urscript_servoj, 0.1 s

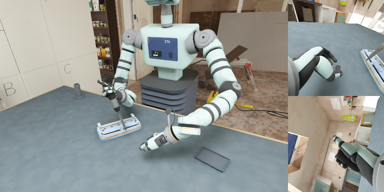R joints 32 12 -41 92 65 54 33, 550 -18 269, 46 58 67, 78 -62 0, 0, tips 61 77 66, 17 31 72, 4 22 60. L joints 45 43 -35 70 117 -62 30, 568 153 67, -34 -73 -60, -94 26 21, 6, tips 14 -26 90, 15 -53 91, 5 -37 62. Torso joints 229. Base. Camera 1032 457 549, -75 -49 -44, -52 85 -4
servoj([0.5607, 0.2100, -0.7098, 1.6038, 1.1283, 0.9467, 0.5705]) # right
rq_move(255) # right
set_thumb([0.061, 0.077, 0.066]) # right
set_index([0.017, 0.031, 0.072]) # right
set_middle([0.004, 0.022, 0.060]) # right
servoj([0.7931, 0.7422, -0.6056, 1.2281, 2.0427, -1.0885, 0.5219]) # left
rq_move(237) # left
set_thumb([0.014, -0.026, 0.090]) # left
set_index([0.015, -0.053, 0.091]) # left
set_middle([0.005, -0.037, 0.062]) # left
set_torso([0.229])
set_base([0.000, 0.000, 0.0000])

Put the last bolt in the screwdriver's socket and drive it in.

servoj([0.5452, 0.2073, -0.7221, 1.6483, 1.2062, 0.9539, 0.3320]) # right
set_thumb([0.054, 0.081, 0.067]) # right
set_index([0.018, 0.030, 0.062]) # right
set_middle([0.004, 0.024, 0.051]) # right
servoj([0.7925, 0.7418, -0.6054, 1.2272, 2.0419, -1.0876, 0.5207]) # left
rq_move(236) # left
set_thumb([0.015, -0.026, 0.090]) # left
set_index([0.014, -0.053, 0.091]) # left
set_middle([0.005, -0.037, 0.063]) # left
set_base([0.000, 0.000, -0.0004])
